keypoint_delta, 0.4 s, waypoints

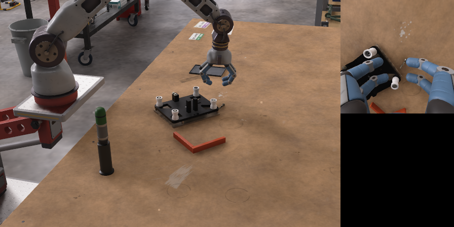R 150 836 1833, -6 100 7, 99 7 -9, 45, tips 19 -36 136, 18 25 131, -18 27 131, -18 -27 131. Base. Camera 928, -2 46 89, 100 4 0

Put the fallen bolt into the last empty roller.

R517520491519500514473500502t500511494i500489499m500489499r500511499 B500500500
